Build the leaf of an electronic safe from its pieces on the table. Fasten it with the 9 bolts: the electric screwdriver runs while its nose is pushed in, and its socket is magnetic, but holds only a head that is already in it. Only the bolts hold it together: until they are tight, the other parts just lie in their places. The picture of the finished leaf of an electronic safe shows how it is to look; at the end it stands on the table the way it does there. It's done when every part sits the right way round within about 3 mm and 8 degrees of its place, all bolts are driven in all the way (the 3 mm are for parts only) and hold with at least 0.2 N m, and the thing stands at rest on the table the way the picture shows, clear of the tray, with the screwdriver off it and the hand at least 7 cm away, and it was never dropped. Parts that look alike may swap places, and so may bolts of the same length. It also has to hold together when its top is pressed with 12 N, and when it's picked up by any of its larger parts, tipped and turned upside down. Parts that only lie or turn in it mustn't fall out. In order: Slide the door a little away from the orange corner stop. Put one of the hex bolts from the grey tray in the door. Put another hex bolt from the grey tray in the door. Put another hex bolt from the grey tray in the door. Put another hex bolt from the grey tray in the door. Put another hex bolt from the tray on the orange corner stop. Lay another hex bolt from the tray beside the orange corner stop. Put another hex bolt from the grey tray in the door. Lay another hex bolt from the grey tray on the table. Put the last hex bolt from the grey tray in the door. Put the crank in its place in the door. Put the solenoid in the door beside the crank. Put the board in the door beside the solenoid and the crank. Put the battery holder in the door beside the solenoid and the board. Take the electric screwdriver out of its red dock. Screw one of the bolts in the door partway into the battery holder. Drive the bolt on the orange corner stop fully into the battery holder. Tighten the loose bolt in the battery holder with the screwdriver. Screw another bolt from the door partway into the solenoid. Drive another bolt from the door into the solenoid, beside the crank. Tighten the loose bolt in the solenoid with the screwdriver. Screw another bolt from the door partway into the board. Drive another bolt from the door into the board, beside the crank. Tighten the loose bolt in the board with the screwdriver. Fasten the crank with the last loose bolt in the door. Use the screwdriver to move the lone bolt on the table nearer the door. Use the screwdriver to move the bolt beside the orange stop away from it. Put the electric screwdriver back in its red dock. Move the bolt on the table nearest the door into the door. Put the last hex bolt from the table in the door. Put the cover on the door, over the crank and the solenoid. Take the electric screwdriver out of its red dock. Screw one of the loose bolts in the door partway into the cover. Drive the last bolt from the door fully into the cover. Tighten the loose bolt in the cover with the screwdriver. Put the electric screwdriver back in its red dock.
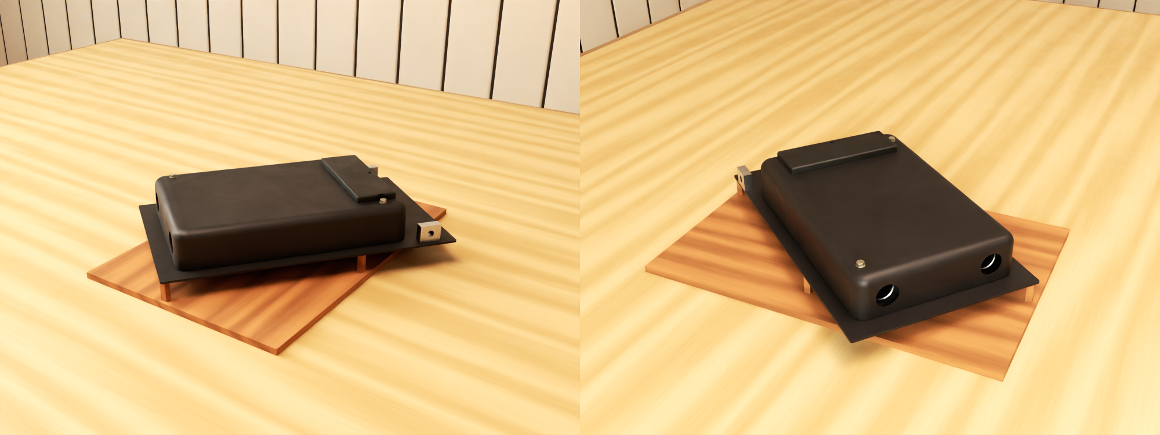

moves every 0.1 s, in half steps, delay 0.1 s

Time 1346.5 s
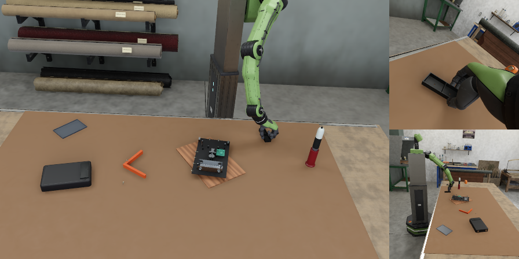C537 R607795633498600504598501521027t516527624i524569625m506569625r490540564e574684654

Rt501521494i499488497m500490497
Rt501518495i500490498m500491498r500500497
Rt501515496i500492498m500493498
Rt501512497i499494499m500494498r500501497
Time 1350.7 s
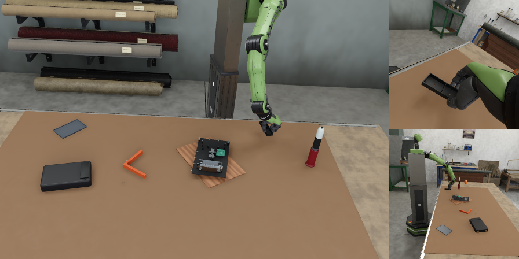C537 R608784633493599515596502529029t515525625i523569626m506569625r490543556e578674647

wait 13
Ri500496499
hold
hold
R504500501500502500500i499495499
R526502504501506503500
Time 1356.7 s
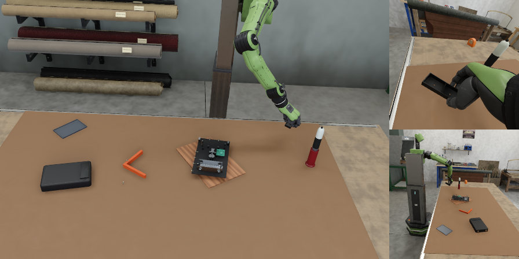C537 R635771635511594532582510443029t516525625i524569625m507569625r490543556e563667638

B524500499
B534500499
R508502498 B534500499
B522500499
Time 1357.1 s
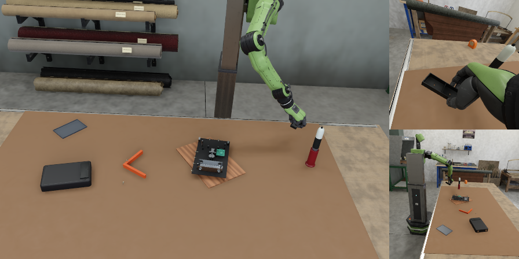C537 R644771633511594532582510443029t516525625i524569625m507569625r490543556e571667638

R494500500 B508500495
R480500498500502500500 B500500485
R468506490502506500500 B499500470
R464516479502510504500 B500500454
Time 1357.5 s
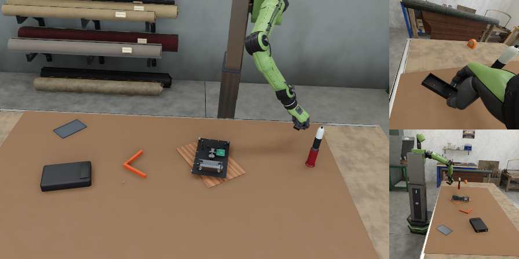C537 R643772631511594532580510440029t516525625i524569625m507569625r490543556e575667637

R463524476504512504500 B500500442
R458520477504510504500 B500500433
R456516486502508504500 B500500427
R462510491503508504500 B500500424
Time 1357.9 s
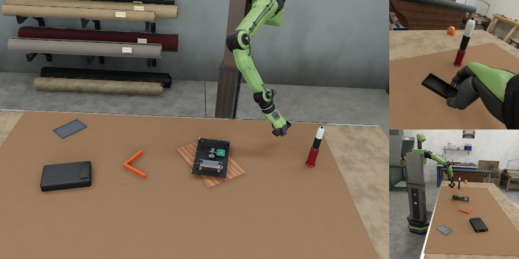C537 R613776621517594531563514423029t516526625i524569625m507569625r490543556e554668643

R478508495 B500500424
R495502497 B500500428
R509498501498498501500 B500500436
R520492502497496499500 B500500447
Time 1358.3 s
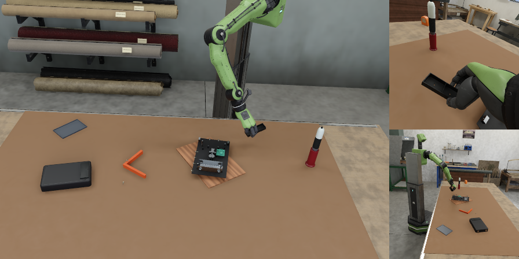C537 R579777620523593527542515411029t516526624i524569625m507569625r490543556e530669656

R534488502497494499500 B500500460
R546484501495492498500 B500500475
R555480500495488498500
R554478502495488499500
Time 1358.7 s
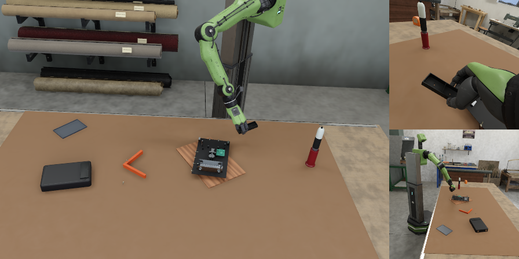C537 R573774622525594523539512409029t516526624i524569625m507569625r490543556e519668662

R543482503496490498500
R526488501
R513494502499498498500
hold
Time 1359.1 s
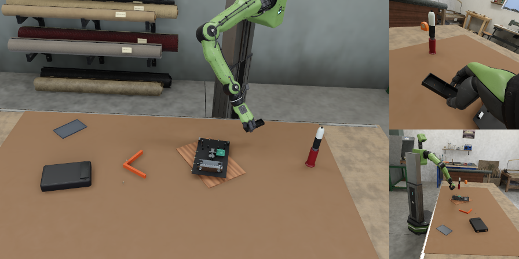C537 R580771622525594522543510410028t516526624i524569625m507569625r490543556e520667661

R501500502
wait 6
Rt500509498
hold
hold
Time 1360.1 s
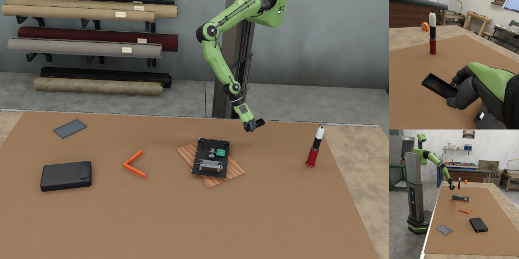C537 R580771622525594522543510410028t516526624i524569625m507569625r490543556e520667660

hold
Rt501509498
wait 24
R497500499499502503500
R482504492497512511500
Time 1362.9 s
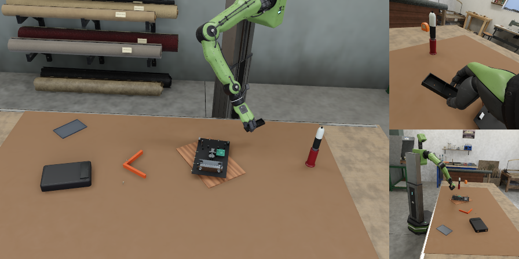C537 R580771622525594522543510410028t515526624i524569625m507569625r490543556e520667660

R464508486495522519500
R451508482493528525500
R446504482492528526500
R446500482490526527500
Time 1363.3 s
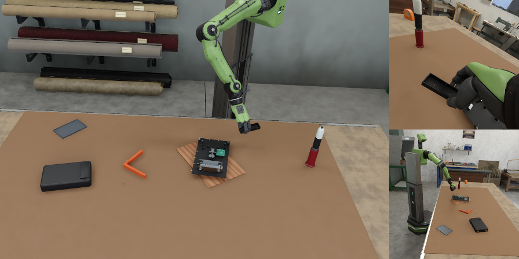C537 R572773619515598516527511404028t515526624i524569625m507569625r490543556e520666660

R444496483488526528500
R443490484487526526500
R440486484486528524500
R441482485484526525500
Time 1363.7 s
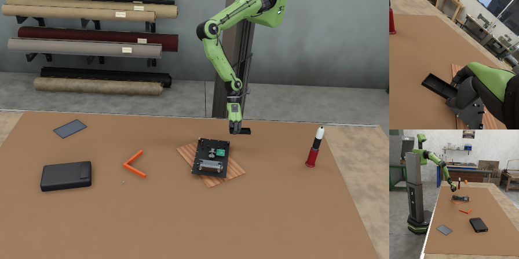C537 R560772615499600506507506400028t515526624i524569625m507569625r490543556e521663658

R441478490483526526500
R442474492483524526500
R443468493480524525500t502509498
R445462492479524524500
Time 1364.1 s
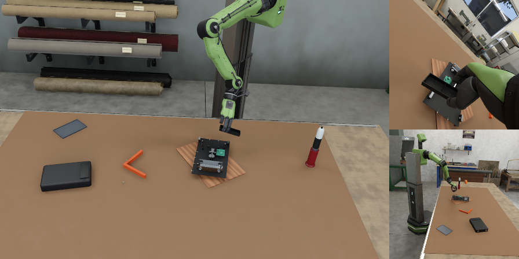C537 R547767612481598495489493401028t516526624i524569625m507569625r490543556e521661656

R445462492478522522500t501509498
R438470489480520518500
R436486488487516510500
R450516489501508495500
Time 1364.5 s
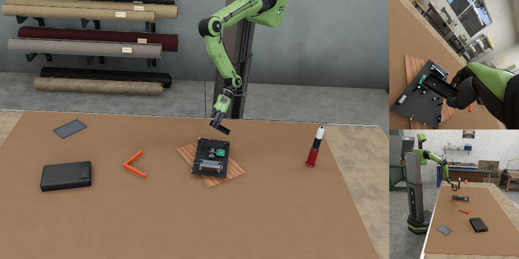C537 R533760609466593485475476406028t516526624i524569625m507569625r490543556e523657654

R473544493516498479500
R487554498524492473500
R496550500524490470500
R498542504523488471500
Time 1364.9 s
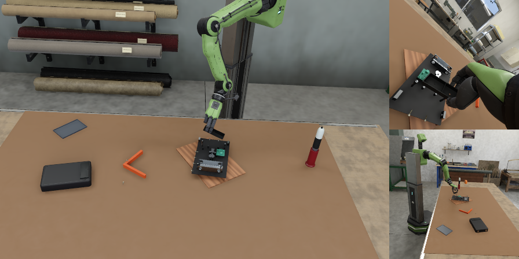C537 R529770608483599497476493403028t516526624i524569625m507569625r490543556e521658656

R499532505519490473500t500509498
R500518504513494483500
hold
hold
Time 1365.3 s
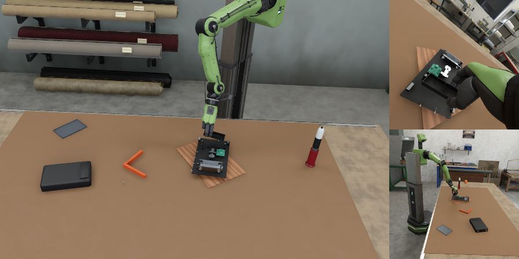C537 R529775610496600507480506402028t516526624i524569625m507569625r490543556e519659658

R502500499500500500500
hold
hold
hold
hold
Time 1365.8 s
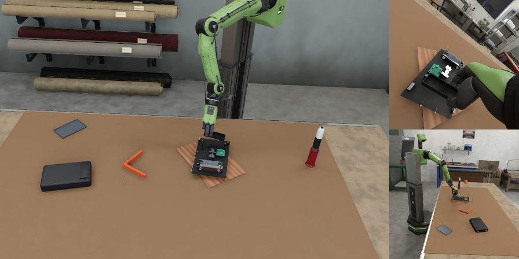C537 R530775609496600507481506402028t516526624i524569625m507569625r490543556e519659658

hold
hold
hold
hold
hold
hold
hold
hold
hold
hold
hold
hold
hold
hold
hold
hold
hold
hold
hold
Rt500509498
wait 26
Rt501509498
hold
hold
hold
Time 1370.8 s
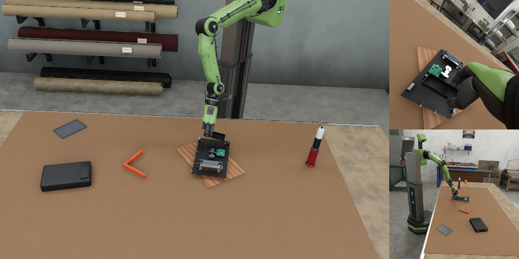C537 R530775609496600507481506402028t516526624i524569625m507569625r490543556e519659658

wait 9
R499504498501498497500
R497514495502496492500
R495524496500494488500
R496528498500494488500
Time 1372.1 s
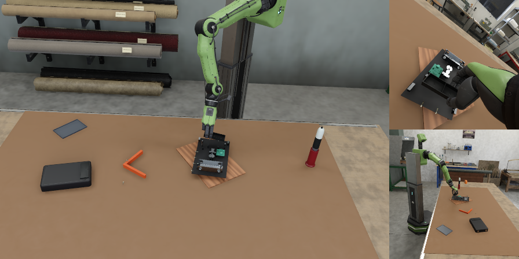C537 R529776609499600507483507402028t516526624i524569625m507569625r490543556e519661660

R499528498500494491500
R501526497497496495500
R502522499496498498500
R502518499
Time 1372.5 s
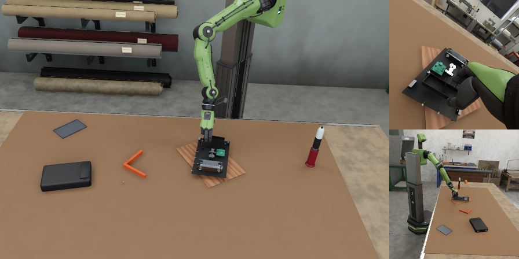C537 R529782609504600506486507401028t516526624i524569625m507569625r490543556e516670667

R500512500499498498500
R500508500499500498500
R502504499
hold
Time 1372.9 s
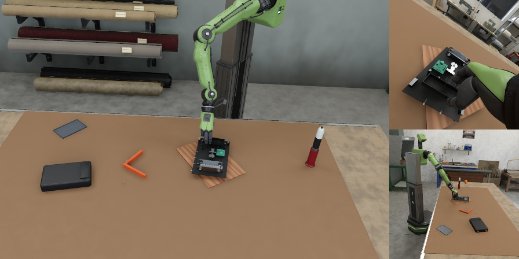C537 R529785609505600505487506401028t516526624i524569625m507569625r490543556e516675670

hold
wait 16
Rt500509498
hold
hold
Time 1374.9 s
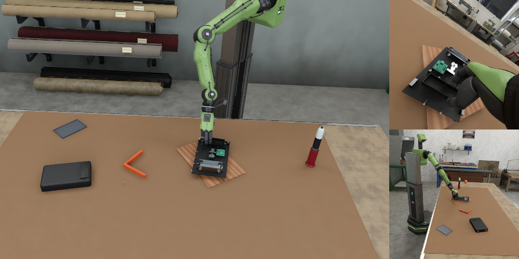C537 R529785609505600505487506401028t516526624i524569625m507569625r490543556e517675670

hold
hold
hold
hold
hold
hold
Rt501509498
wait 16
R498500501
hold
hold
hold
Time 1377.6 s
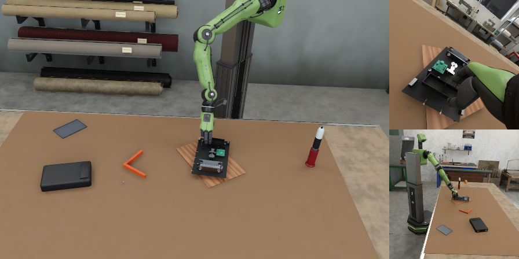C537 R529785609505600505487506401028t516526624i524569625m507569625r490543556e516675670

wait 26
R501498497
R500498496
R499500494
R499500494499498498500
R499500494
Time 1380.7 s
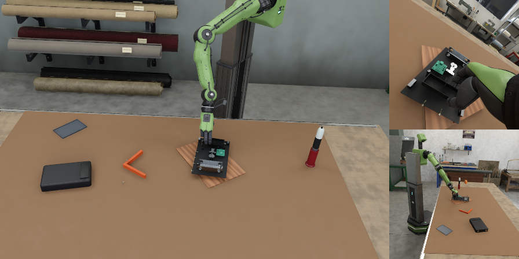C537 R529785608506600505488506401028t516526624i524569625m507569625r490543556e517675670

R498498492498500501500
R500500493
R500502493498500501500
hold
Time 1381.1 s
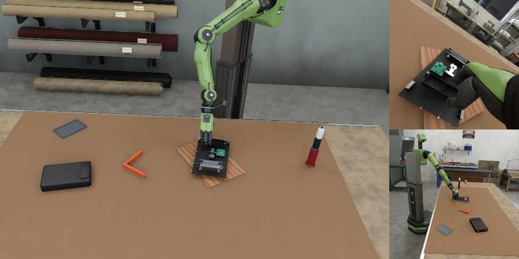C537 R529785606506600504488505401028t516526624i524569625m507569625r490543556e517676670

R499500498
hold
hold
hold
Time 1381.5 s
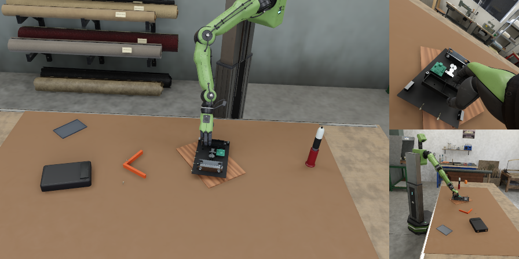C537 R529785606506600504488504401028t516526624i524569625m507569625r490543556e517676670

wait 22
R501500497
R499500494499500498500
R500498491497500499500
R500498488
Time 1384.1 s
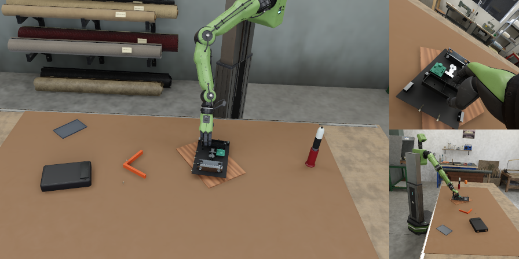C537 R528785605506600503488504401028t516526624i524569625m507569625r490543556e517677670

R500498488
R500500491497500499500
R500500491
R499502489497500499500
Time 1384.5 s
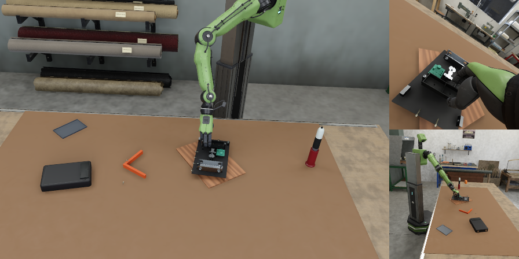C537 R528785603506600502488502401028t516526624i524569625m507569625r490543556e518678670

hold
hold
hold
R500500500
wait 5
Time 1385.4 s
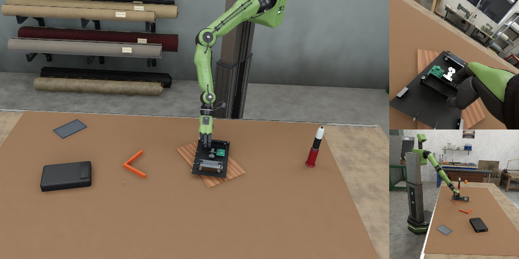C537 R528785602506600501488501401028t516526624i524569625m507569625r490543556e519679670

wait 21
R500500500
R500502500
R502504499500498500500
R501504497
hold
R500500500500500500500
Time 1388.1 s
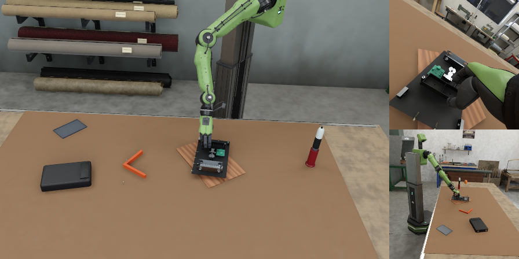C537 R528786601506600500489501401028t516526624i524569625m507569625r490543556e519680671

R500500500
hold
hold
hold
hold
hold
hold
hold
hold
hold
hold
hold
hold
hold
hold
hold
hold
hold
hold
hold
hold
hold
hold
hold
hold
hold
hold
R501500502
hold
R501500502
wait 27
Rt500507499i499496499m500497499
Rt500502500i500499500m500499500
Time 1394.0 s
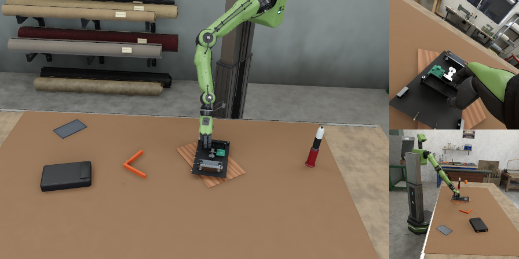C537 R528786601506600500489501401028t516526624i524569625m507569625r490543556e519680671

Rt500499500i500501500m500501500
Rt500498500i500502500m500502500
Rt500497500i500504500m500503500
Rt500496500i500504500m500504500
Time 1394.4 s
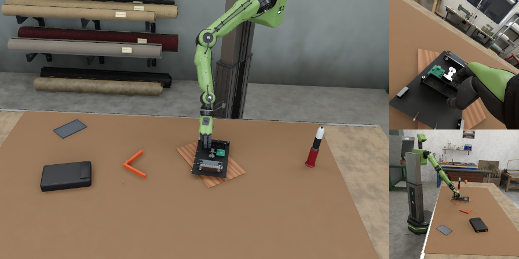C537 R528786601506600500489501401032t515524625i524570626m507570625r490543556e519680671

Ri500502500m500502500r500499502
Rr500499505
Rr500499506
Rr500499506
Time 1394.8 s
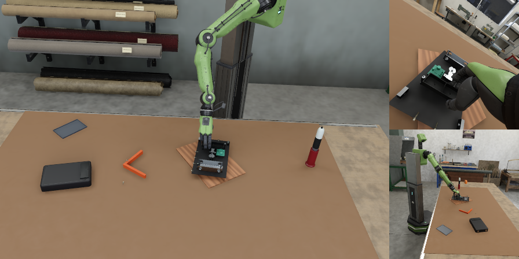C537 R528786601506600500489501401038t515520625i524574626m507574625r490542558e519680671

Rr500499505
Rr500499504
hold
hold
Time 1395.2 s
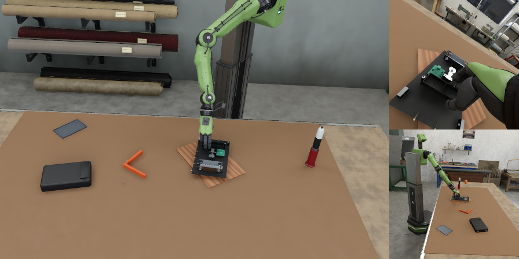C537 R528786601506600500489501401038t515520625i524574626m507573625r490540565e519680671

hold
R500492500
R499482498503500501500
R499468498502500503500
R496460498505500509500
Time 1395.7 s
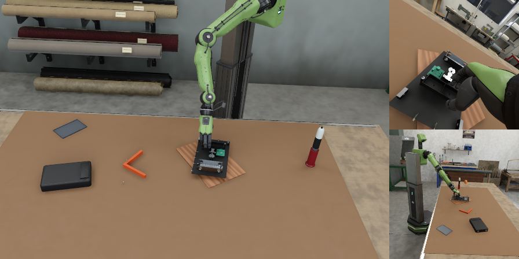C537 R528784601506600501489502401038t515520625i524574626m507573625r490540566e519678670

R494456501504500519500
R490458503501500527500
R494472506499500522500
R498488504
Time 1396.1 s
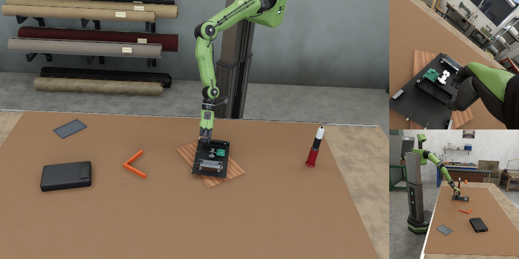C537 R526775601492600502489501401038t515520625i524574626m507573625r490540566e519664660

hold
R498498501
hold
hold
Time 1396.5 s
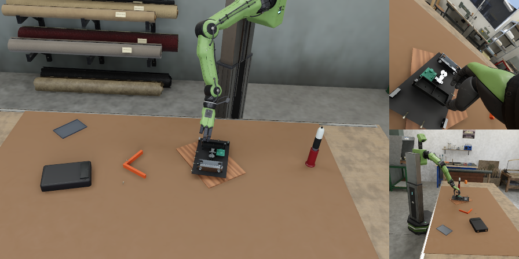C537 R526774601490599502488501401038t515520625i524574626m507573625r490540566e519663660

hold
hold
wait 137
Rt500498500i500503500m500501500
Rt499490501i499512502m499507501r500499508
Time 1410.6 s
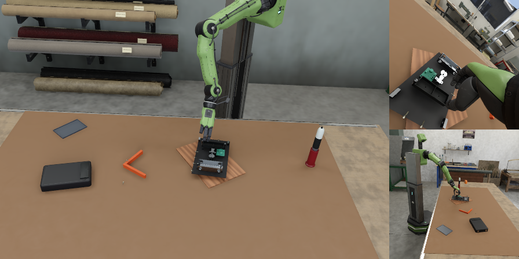C537 R526774601490600502488501401038t515520625i524574626m507573625r490540566e519663660

Rt499479501i498521502m499518502r499505532
Rt500473499i498522500m498525501r497535552
Rt501478497i498518496m498524499r498564543
Rr499558520
